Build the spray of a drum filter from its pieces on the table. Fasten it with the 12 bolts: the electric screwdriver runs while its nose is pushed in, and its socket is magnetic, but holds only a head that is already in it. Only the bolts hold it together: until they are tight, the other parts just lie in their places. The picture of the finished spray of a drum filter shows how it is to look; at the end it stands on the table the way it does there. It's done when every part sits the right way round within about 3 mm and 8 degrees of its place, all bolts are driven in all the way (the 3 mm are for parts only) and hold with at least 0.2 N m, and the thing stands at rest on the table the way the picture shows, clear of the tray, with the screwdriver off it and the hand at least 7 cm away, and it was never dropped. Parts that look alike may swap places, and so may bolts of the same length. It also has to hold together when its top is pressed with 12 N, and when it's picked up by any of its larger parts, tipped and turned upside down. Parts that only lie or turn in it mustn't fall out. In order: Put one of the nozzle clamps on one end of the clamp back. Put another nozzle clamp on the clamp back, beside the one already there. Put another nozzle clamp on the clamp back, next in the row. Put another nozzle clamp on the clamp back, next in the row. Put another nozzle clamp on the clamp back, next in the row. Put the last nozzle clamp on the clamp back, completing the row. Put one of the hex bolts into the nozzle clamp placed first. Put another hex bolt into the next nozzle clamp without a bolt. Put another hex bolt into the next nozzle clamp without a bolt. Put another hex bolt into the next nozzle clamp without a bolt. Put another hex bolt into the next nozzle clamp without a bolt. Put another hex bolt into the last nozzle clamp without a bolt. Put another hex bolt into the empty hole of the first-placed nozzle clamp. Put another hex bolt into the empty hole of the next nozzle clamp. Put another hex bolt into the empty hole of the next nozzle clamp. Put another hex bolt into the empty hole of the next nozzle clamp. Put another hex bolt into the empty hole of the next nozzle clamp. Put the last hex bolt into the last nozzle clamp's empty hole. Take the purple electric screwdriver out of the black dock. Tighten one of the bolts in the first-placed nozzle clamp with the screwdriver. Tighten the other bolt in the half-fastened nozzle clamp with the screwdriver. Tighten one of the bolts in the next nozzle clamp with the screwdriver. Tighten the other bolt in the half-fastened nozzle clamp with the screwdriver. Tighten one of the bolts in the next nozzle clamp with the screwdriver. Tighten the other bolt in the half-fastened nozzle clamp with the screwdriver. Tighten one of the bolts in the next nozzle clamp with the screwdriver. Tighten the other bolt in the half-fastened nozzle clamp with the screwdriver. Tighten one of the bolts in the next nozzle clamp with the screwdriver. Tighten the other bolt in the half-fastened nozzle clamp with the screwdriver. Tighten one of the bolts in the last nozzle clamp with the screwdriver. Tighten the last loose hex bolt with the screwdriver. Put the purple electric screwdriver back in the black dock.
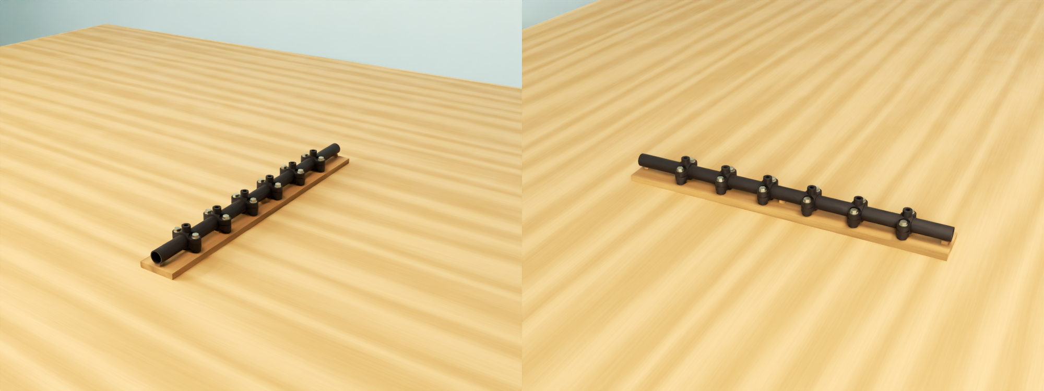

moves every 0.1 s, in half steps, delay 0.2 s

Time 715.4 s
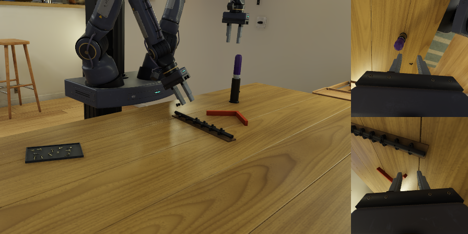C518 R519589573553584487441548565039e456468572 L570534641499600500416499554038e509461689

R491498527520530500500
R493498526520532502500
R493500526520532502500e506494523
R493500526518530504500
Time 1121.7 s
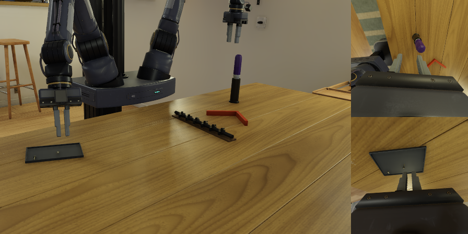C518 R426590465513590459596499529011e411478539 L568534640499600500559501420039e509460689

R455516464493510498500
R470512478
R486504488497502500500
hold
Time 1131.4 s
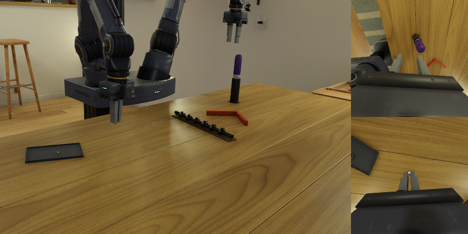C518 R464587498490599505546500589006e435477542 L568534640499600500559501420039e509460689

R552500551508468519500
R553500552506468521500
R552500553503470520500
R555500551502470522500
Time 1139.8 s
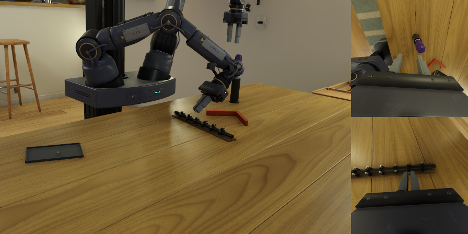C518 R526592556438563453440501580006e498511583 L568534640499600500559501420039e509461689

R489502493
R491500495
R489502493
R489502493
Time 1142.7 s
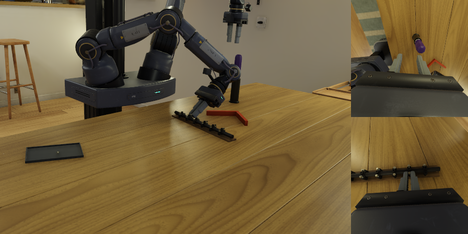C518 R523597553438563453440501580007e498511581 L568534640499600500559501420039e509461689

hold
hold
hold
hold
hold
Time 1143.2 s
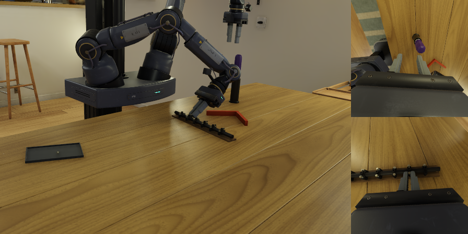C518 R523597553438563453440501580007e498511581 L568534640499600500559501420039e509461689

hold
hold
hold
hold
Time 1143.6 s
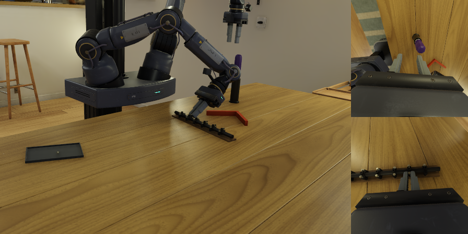C518 R523597553438563453440501580007e498511581 L568534640499600500559501420039e509461689

hold
hold
hold
hold
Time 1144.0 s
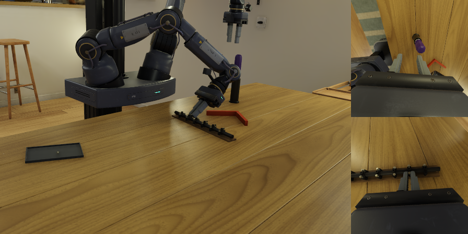C518 R523597553438563453440501580007e498511581 L568534640499600500559501420039e509461689

hold
hold
hold
hold
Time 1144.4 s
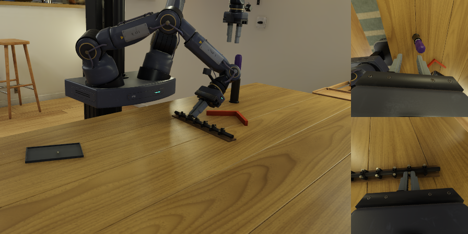C518 R523597553438563453440501580007e498511581 L568534640499600500559501420039e509461689

hold
hold
hold
hold
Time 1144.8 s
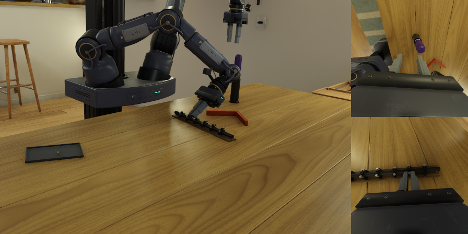C518 R523597553438563453440501580007e498511581 L568534640499600500559501420039e509461689

hold
hold
hold
hold
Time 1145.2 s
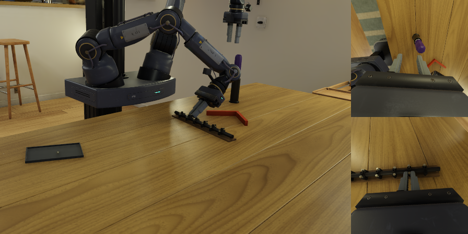C518 R523597553438563453440501580007e498511581 L568534640499600500559501420039e509461689

hold
hold
hold
hold
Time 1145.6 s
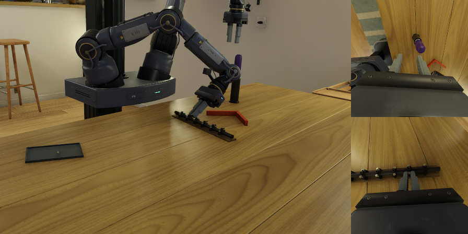C518 R523597553438563453440501580007e498511581 L568534640499600500559501420039e509461689

hold
hold
hold
hold
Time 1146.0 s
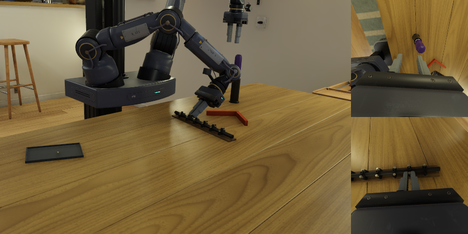C518 R523597553438563453440501580007e498511581 L568534640499600500559501420039e509461689

hold
R497500500
hold
hold
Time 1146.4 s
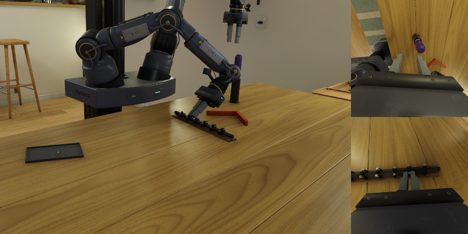C518 R523597553438563453440501580007e498511581 L568534640499600500559501420039e509461689

hold
hold
hold
hold
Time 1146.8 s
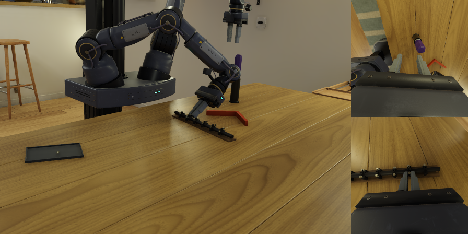C518 R523597553438563453440501580007e498511581 L568534640499600500559501420039e509461689

hold
hold
hold
hold
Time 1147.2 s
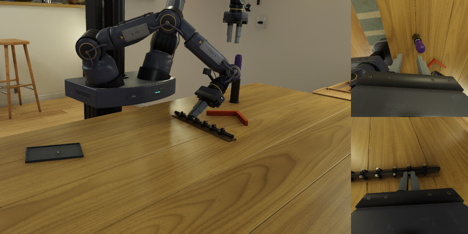C518 R523597553438563453440501580007e498511581 L568534640499600500559501420039e509461689

hold
hold
hold
hold
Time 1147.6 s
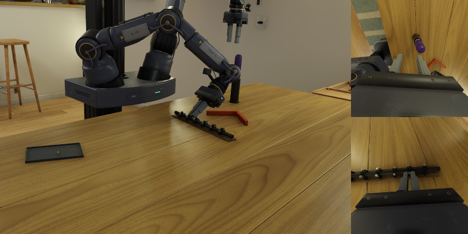C518 R523597553438563453440501580007e498511581 L568534640499600500559501420039e509461689

hold
hold
hold
hold
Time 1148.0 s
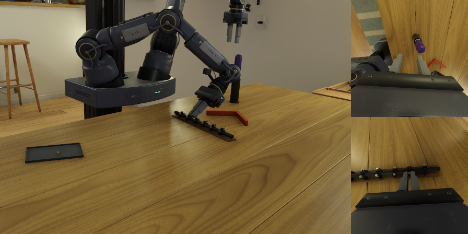C518 R523597553438563453440501580007e498511581 L568534640499600500559501420039e509461689

R497500500502500499514
R497500500502500499505
hold
hold
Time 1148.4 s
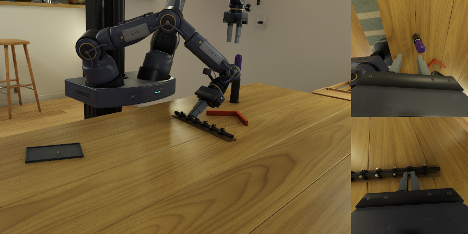C518 R523597553438563453440500580007e497511581 L568534640499600500559501420039e509461689

hold
hold
hold
R498492501
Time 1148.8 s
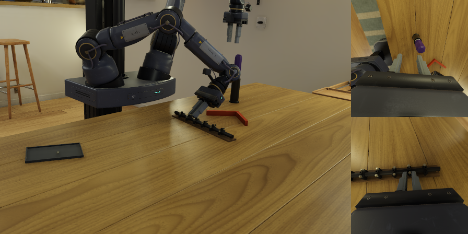C518 R523597553438564454440500580012e497511581 L568534640499600500559501420039e509461689

R500486503
R501480504
R502474503
R501466502
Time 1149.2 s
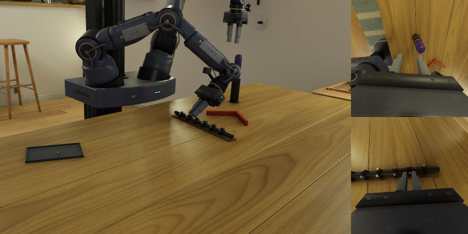C518 R523595553438564454440500580012e497510581 L568534640499600500559501420039e509461689

R501458502
R498456501
R496460501
R494476499
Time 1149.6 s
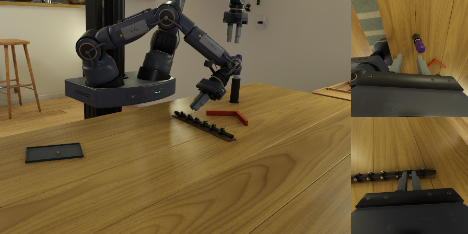C518 R524587554439564454440500580012e495505582 L568534640499600500559501420039e509461689

hold
R499498498
hold
hold
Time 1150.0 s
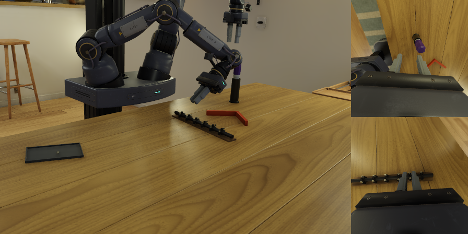C518 R524583554438564454440500580012e494503582 L568534640499600500559501420039e509461689

hold
hold
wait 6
B500492500
B500477500
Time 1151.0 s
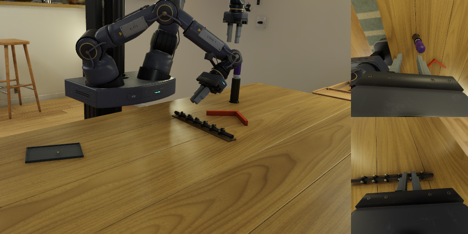C518 R524583553438564454440500580012e494503582 L568534640499600500559501420039e509461689

B500466500
B500465500
B500475500
hold
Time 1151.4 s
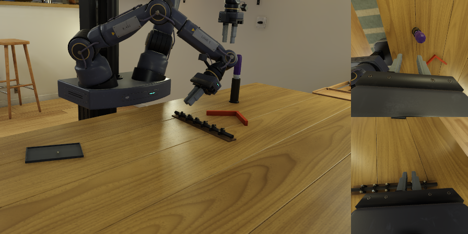C518 R515583544438564454440500580012e485503572 L559534630499600500559501419039e501461680

hold
hold
hold
hold
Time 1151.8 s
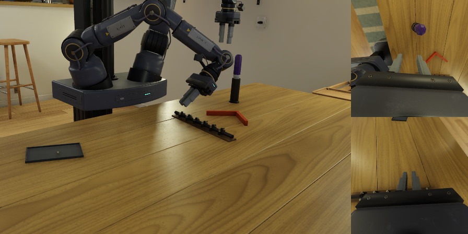C518 R514583543438563453440500580012e484503571 L558534630499600500560501420039e499461678

hold
hold
hold
hold
hold
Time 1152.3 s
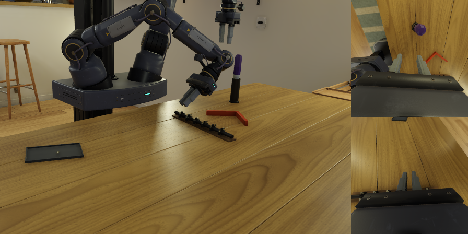C518 R513583543438564454440500580012e484503571 L558534629499600500559501420039e499461678

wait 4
R495500497
R488500491
R477502480502498496500
R459504464505494494500
R445504452509490488500
R440502446516484482500
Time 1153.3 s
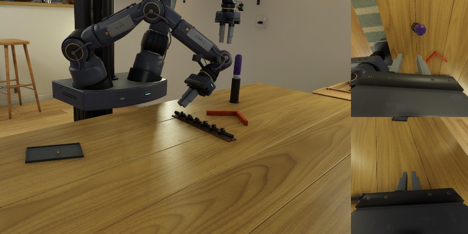C518 R510584539440565453439500579012e480498567 L558534629499600500559501420039e499461678

R439500444521480478500
R439500444523480477500
R441500447521480478500
R440502446522480480500
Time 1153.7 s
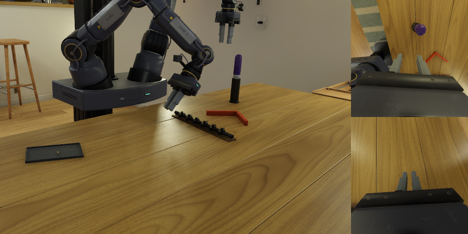C518 R497585527456578456429500571012e464483556 L558534629499600500559501420039e499461678

R437504445525480480500
R441504447525480480500
R440504446524478482500
R438504447525478483500
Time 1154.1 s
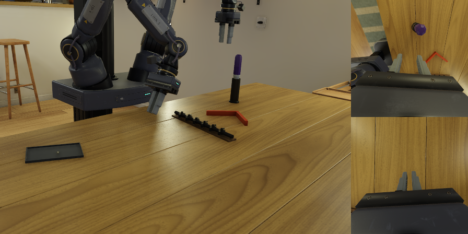C518 R484585515475591466419500559012e443475544 L558534629499600500559501420039e499461678

R438502447528480483500
R440502443529480485500
R443502443527480486500
R441502444527478489500
